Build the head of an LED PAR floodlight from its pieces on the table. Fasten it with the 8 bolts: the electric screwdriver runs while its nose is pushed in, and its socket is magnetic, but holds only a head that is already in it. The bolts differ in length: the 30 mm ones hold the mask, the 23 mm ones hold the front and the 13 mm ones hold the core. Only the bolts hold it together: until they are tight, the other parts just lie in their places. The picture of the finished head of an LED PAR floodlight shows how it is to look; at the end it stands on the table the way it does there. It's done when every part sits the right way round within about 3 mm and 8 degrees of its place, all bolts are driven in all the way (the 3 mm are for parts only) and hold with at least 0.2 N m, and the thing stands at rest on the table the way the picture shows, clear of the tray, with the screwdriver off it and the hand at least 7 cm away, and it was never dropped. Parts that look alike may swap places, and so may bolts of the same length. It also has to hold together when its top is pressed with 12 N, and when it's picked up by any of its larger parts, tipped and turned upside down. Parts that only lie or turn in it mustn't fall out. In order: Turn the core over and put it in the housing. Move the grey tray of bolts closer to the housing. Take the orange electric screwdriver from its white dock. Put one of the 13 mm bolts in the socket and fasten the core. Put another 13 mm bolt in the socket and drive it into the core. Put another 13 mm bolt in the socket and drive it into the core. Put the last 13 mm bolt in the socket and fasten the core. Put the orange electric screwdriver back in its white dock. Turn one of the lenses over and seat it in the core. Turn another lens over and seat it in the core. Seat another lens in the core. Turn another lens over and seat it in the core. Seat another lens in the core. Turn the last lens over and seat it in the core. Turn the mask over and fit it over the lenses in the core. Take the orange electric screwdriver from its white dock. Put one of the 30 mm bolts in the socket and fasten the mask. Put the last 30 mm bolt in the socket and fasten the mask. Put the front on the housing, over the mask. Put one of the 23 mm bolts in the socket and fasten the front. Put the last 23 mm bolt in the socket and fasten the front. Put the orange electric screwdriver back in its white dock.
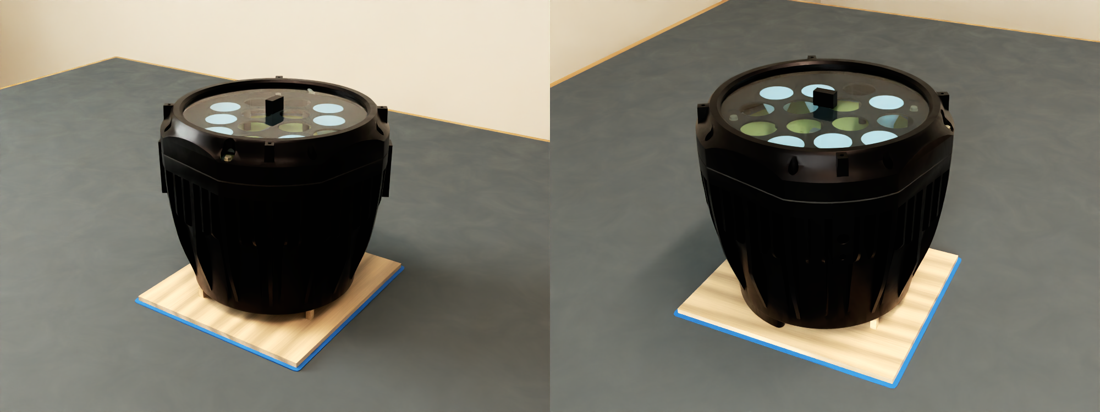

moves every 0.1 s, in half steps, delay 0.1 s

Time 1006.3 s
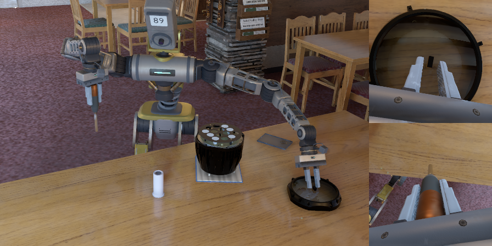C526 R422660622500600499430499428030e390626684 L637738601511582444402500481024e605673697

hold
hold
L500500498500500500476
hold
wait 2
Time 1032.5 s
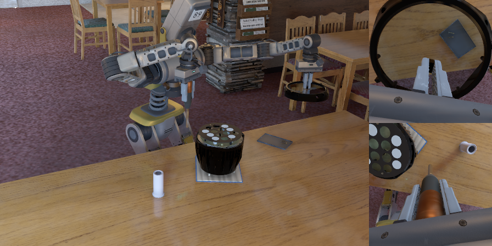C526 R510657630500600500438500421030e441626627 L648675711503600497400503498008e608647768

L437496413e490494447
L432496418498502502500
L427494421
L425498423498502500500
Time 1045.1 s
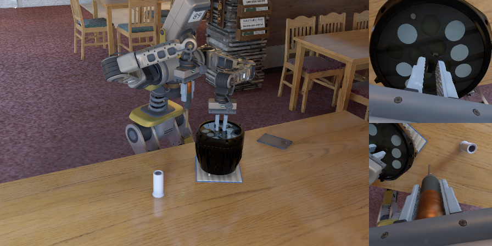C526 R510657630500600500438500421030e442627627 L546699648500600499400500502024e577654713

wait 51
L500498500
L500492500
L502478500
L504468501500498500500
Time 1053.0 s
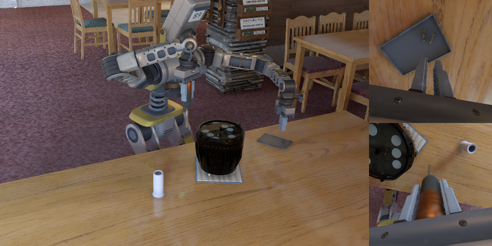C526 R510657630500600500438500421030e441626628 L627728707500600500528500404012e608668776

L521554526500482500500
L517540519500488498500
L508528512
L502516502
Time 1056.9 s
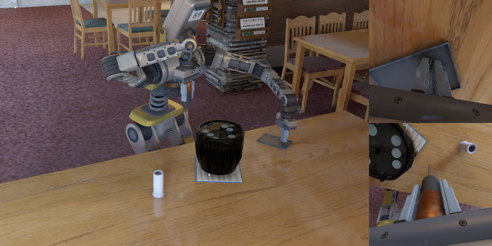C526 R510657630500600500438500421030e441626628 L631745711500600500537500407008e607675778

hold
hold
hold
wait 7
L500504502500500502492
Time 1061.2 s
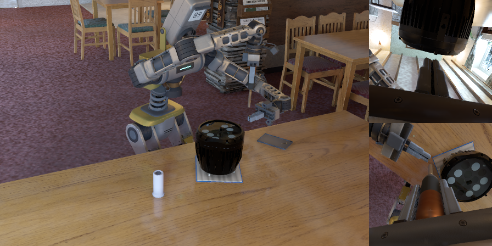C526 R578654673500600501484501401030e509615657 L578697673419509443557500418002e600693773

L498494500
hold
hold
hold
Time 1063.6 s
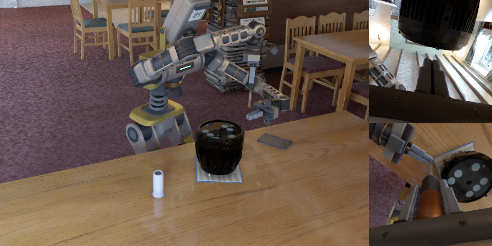C526 R578654673500600501484501401030e509615656 L578695673419508442558500419003e600693773

L500500500500500500509
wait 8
R500504500
R502520498
R502538498
R500536500
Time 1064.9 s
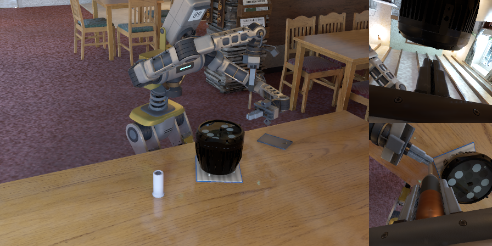C526 R578658673500600500484500401030e509617655 L578695673419508442558500419003e600693773

R500518500
L500498502
hold
hold
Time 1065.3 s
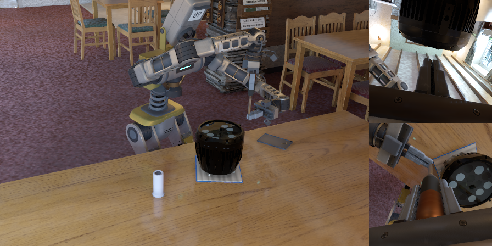C526 R578661673500600501484501401030e509618654 L578695673419508442558500419003e600693773

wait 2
R500500502
R500502502
R500504500
R500504500
R500506500
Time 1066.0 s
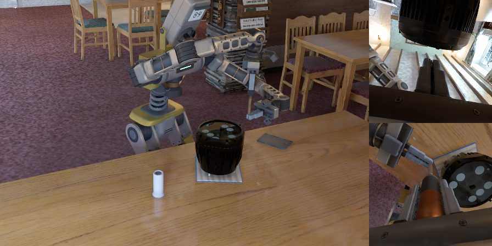C526 R578661673500600501484501401030e509618654 L578695673419508442558500419003e600693774

R500506502
R500506500500504500500
R500502500500512500500
R500500500500526500500
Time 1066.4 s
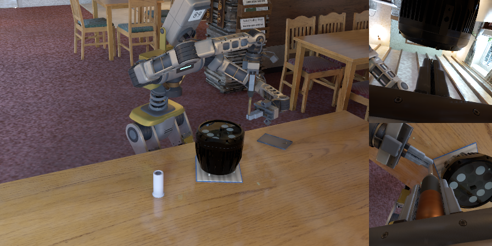C526 R578662673500600500481500402030e509619653 L578696673419508442558500419003e600693774

R500500500500536500500
R500502500500544500500e497490506
R500500500500550500500
R500500500500552500500
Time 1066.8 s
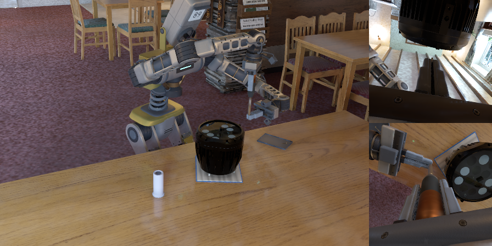C526 R578662673500600501459501409030e509618654 L578695673419508442558500419002e600693774

R500500500500550500500
R500500500500550500500
R500500500500550500500e496488509
R500500500500552500500
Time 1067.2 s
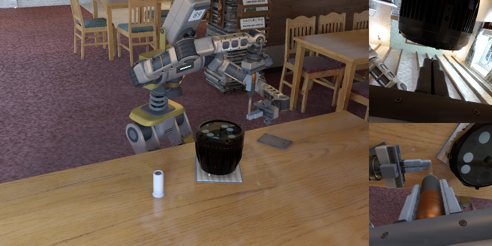C526 R578663673500600501427501431030e509616655 L578695673419508442558500419002e600693774

R500498500500552500500 L500500500
R500498500498550500500
R500498500498550500500
R498500500500550500500
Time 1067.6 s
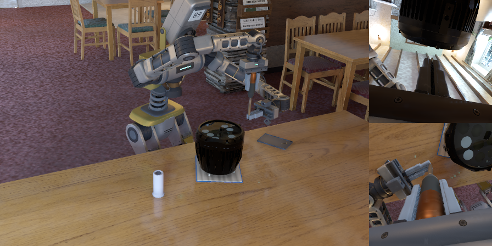C526 R578663673500600500405500468030e508614657 L578695673419508442558500419002e600693773

R498500500500550500500e495488507
R500500500500552500500
R500498502498548500500
R500498500498538500500
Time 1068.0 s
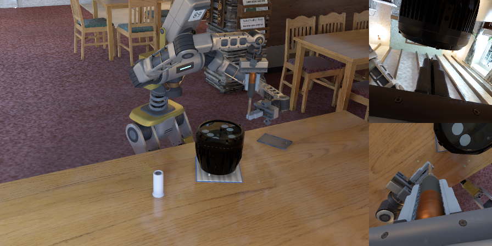C526 R578663673501600501400501501030e507612657 L578695673419508442558500419002e600693773

R500498500498528500500
R500498500500516500500
L500500500500500500497
hold
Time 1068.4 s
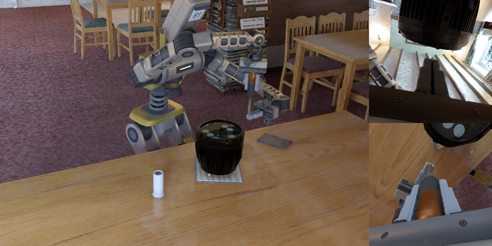C526 R578663673501600500403501523030e507612658 L578695673419508442558500419002e600693773

hold
hold
R500500500
hold
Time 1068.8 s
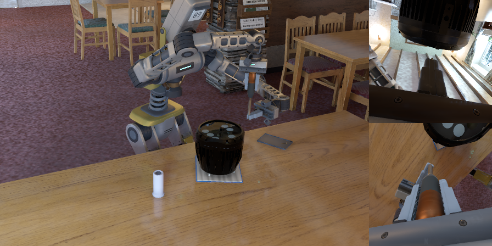C526 R578663673501600500403501523030e507612658 L578695673419508442558500419000e600693773

hold
hold
L500498500500500500509
hold
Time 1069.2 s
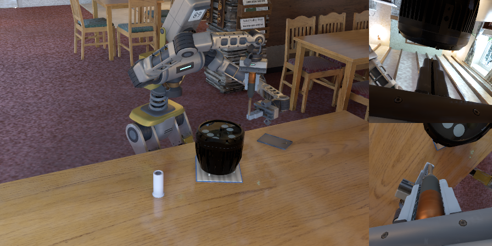C526 R578663673501600500403501523030e507612658 L578695673419508442558500419002e600693773

L500500500500500500515
L500500500500500500508
hold
hold
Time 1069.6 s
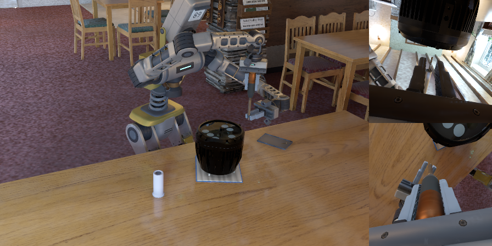C526 R578663673501600500403501523030e507612658 L578695673419508442558500419010e600693773

hold
hold
hold
hold
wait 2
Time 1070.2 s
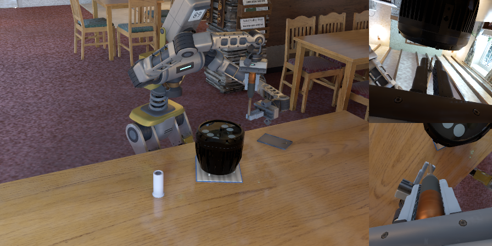C526 R578663673501600500403501523030e507612658 L578695673419508442558500419010e600693773

hold
hold
hold
hold
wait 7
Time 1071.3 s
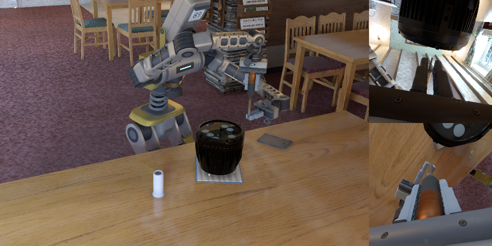C526 R578663673501600500403501523030e507612658 L578695673419508442558500419010e600693773

R500494500
R500490500 L500500502
R500486500 L505498505
R500484500 L511498508
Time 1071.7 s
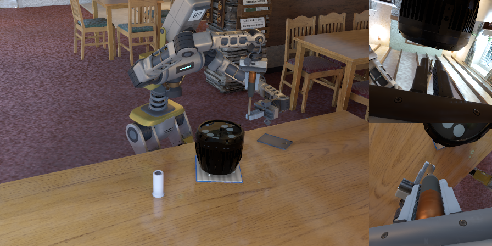C526 R578661673501600500403501523030e507611659 L578695673419508442558500419010e600693774

R495476493500502500500 L518498514
R491470482500504500500e489488502 L523500517498502498504
R484468468500508500500 L529502520494504491500
R476468455500512500500 L533504520489504484500
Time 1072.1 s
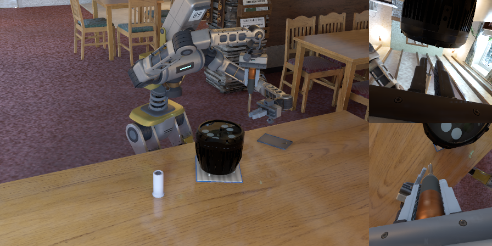C526 R576656670501600500404501526030e505609658 L583695677418509443557497418014e601692775

R467468439500516500500 L531510520483508472500
R459470427500518500500e459488470 L527516517476510463500e508484500
R454478420500520500500 L523520517472514456500
R450488417500520500500 L523524517468516451500
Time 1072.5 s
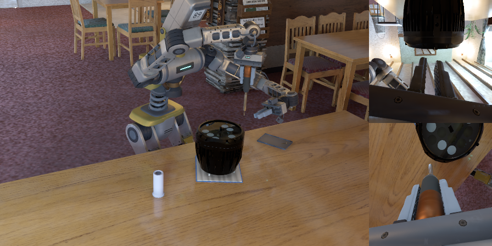C526 R569650657501600500407501537030e499608654 L589698680418519445549474417014e602690775

R451500415500520502500e452498463 L521524516467520449500
R453510416500522502500 L521524516467522449500
R456518421500520500500 L522522514467524449500
R457528425500518500500 L524524515466526451500
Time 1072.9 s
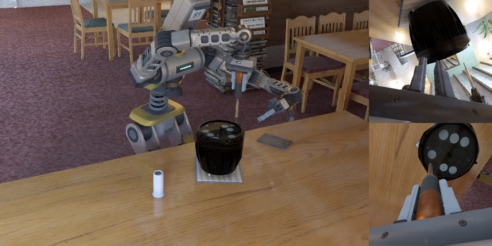C526 R557652637501600500415500553030e486608643 L594704684422539451516436424014e603687774

R463532436500516500500e468512474 L524524515468528451500
R473534450500514502500 L524524515470530452500
R482530466500510502500 L521524516470534454500
R488526477500506500500 L521524516472536454500
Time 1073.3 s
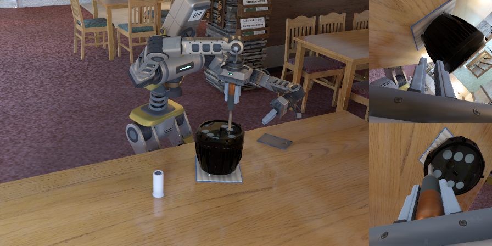C526 R551659625500600500421500561030e481611638 L599709688428555458474422443014e603686773

R494518489 L524522515472538454500
R498510498 L526522515474540456500e506486499
L526524515475542459500
L526522515475542459500
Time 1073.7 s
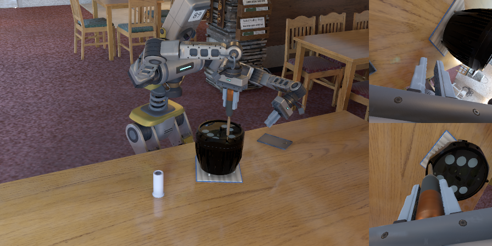C526 R550663624500600500421500562030e480613637 L605714691437569465436428472014e605684773

L524522515477544459500
L525522517479546459500
L527522517481548460500
L527520517483550462500
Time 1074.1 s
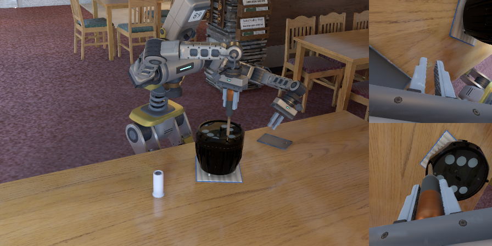C526 R550662624500600500421500562030e480613637 L610719694449582472414449509014e605682773

L527520517484552464500
L525520517486552465500
L525520517488554465500
L527520517490556466500
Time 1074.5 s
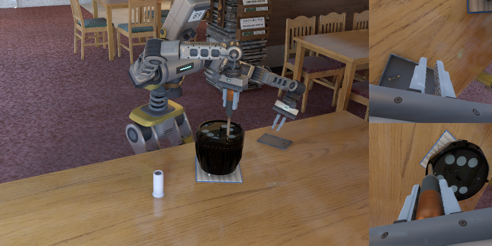C526 R550662624500600500421500562030e480613637 L616723698463591481415475547014e605681773

L527520517494556468500e504486503
L527520517495556471500
L527520517497558471500
L527520517499558471500
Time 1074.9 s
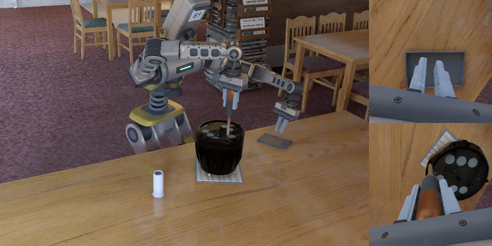C526 R550662624500600500421500562030e480613637 L621727701476596488436493576014e606679773

L528518515501558474500
L528520515502556476500
L522524512504550478500
L519528510505544483500
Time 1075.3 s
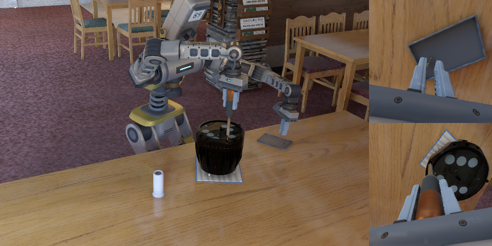C526 R550662624500600500421500562030e480613637 L628732705493600497477501597014e606679774

L513528507504532489500
L509526506501520492500
L506520503501510496500
L502514500500504498500
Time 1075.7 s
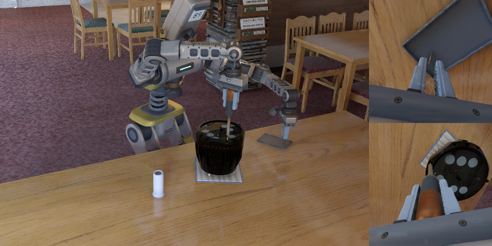C526 R550662624500600500421500562030e480613637 L630737706499600500494500600014e606680774

L500508500
hold
hold
hold
hold
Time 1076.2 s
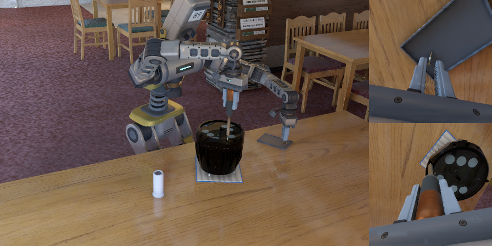C526 R550662624500600500421500562030e480613637 L630739706500600500495500600014e606680774

hold
hold
hold
hold
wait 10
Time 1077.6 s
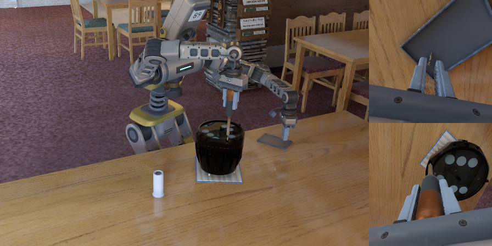C526 R550662624500600500421500562030e480613637 L630739706500600500495500600014e606680774

hold
hold
hold
hold
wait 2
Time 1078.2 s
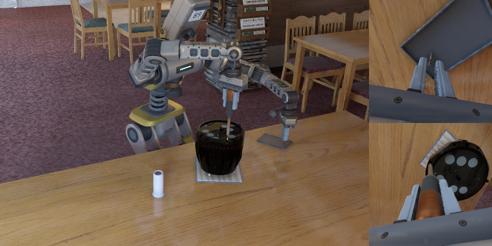C526 R550662624500600500421500562030e480613637 L630739706500600500495500600014e606680774

hold
hold
hold
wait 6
R500504500
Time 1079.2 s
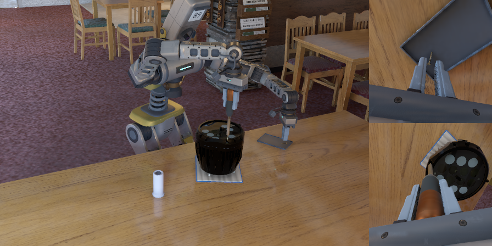C526 R550662624500600500421500562030e480613637 L630739706500600500495500600014e606680774

R500510500
R498514500
R498514500
R498510500
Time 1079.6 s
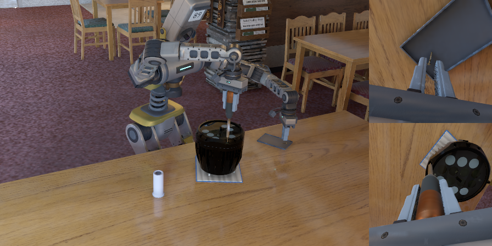C526 R550665624500600500421500562030e479614636 L630739706500600500495500600014e606680774

R500504500
hold
hold
hold
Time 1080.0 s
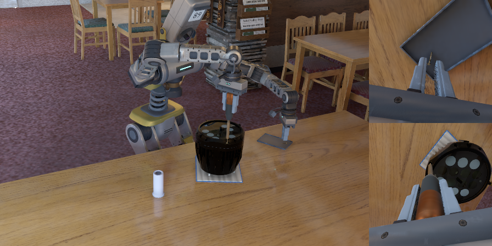C526 R550666624500600500421500562030e479614636 L630739706500600500495500600014e606680774

hold
R500500502
R500504502
R500508500e500512490
hold
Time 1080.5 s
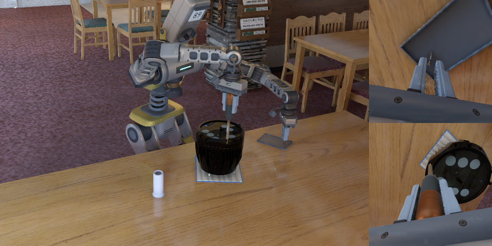C526 R550667624500600500421500562030e479615635 L630739706500600500495500600014e606680774

R500502500
hold
R500500500
hold
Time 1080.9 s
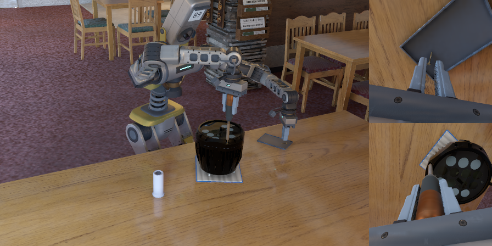C526 R550668624500600500421500562030e479615634 L630739706500600500495500600014e606680774

hold
hold
hold
R500504500
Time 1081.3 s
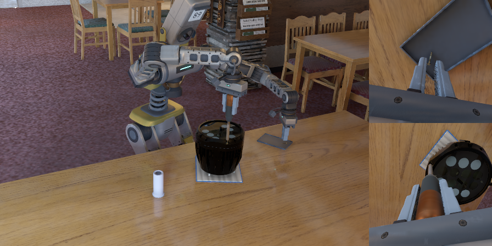C526 R550668624500600500421500562030e479616634 L630739706500600500495500600014e606680774

R500508500
R498510500
R498506502
R496502501
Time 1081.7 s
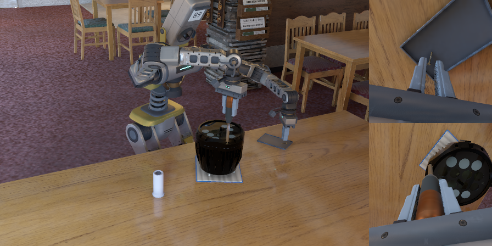C526 R550670624500600500421500562030e479616634 L630739706500600500495500600014e606680774

R496500501
hold
hold
hold
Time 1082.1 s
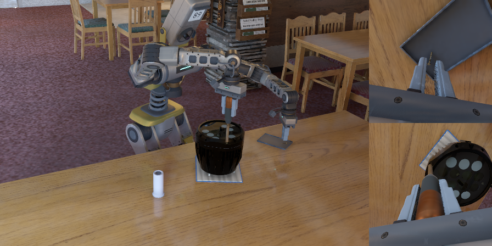C526 R550670624501600500421501562030e478616633 L630739706500600500495500600014e606680774

hold
hold
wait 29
R500500500
R500502500
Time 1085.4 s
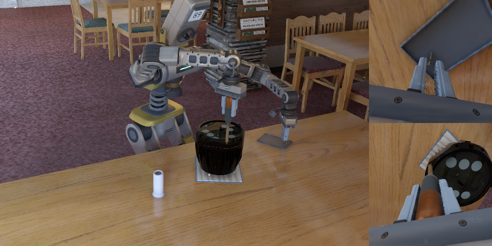C526 R550670624501600500421500562030e478616633 L630739706500600500495500600014e606680774

R500506500e500514490
R500506500
R500504500
hold
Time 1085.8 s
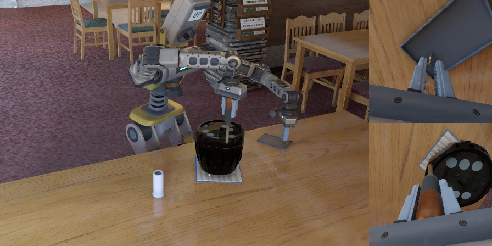C526 R550671624501600500421500562030e478618632 L630739706500600500495500600014e605680774

hold
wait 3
R500506500
R500510500
R500512500
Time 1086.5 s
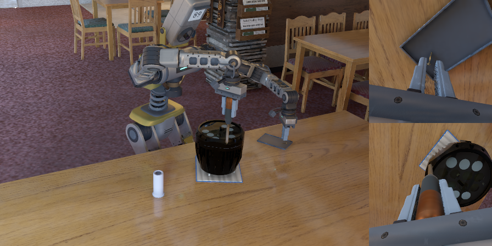C526 R550671624500600500421500562030e478618632 L630739706500600500495500600014e605680774

R500512500
hold
hold
R500510500
